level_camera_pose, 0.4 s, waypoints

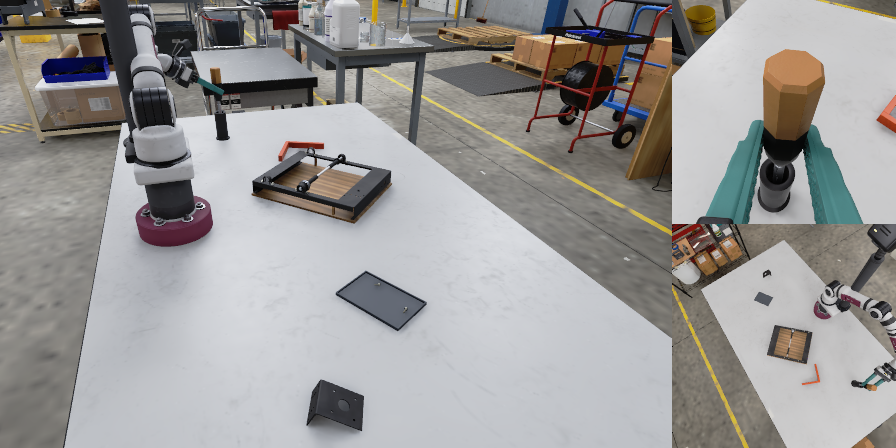R -394 404 1531, 69 56 47, 56 -1 -83, 30. Camera 575, 1 52 86, 100 -1 0
R401601633569556547556499417030

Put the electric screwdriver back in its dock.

R401611633569556547557500418001
